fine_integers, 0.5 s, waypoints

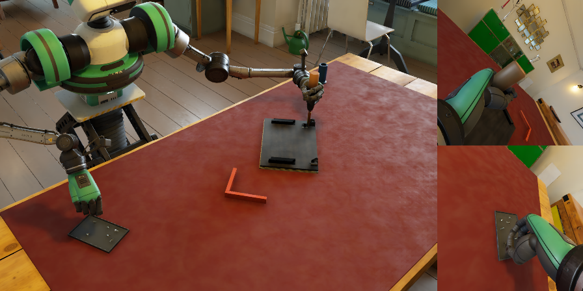R 448 -293 801, -1 0 -100, 99 -17 -1, 0, tips 17 41 107, 19 50 108, 6 44 65, -10 42 58, -22 41 52. L 545 513 937, 31 -95 2, -95 -31 -2, 0, tips 14 -47 121, 22 -43 123, 5 -46 123, -9 -34 66, -21 -36 66. Base. Camera 1409 -653 1720, -62 54 -58, 66 75 0
44844,-29302,80056,-23973,-20183,116,0,1713,4125,10652,1948,5014,10767,613,4437,6450,-1039,4177,5751,-2150,4115,5219,54542,51343,93701,14147,-10487,14589,0,1393,-4710,12107,2237,-4328,12308,490,-4623,12311,-868,-3396,6569,-2100,-3590,6569,0,0,0

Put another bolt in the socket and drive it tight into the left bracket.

44880,-29251,80055,-23974,-20184,129,0,2007,5622,9653,2232,3714,9766,609,4437,6440,-1060,4181,5738,-2128,4066,5291,54547,51349,93378,14068,-10427,14596,0,1512,-6605,11109,1756,-2983,11537,495,-3543,11621,-920,-3697,6034,-2081,-3935,5855,3,-13,2
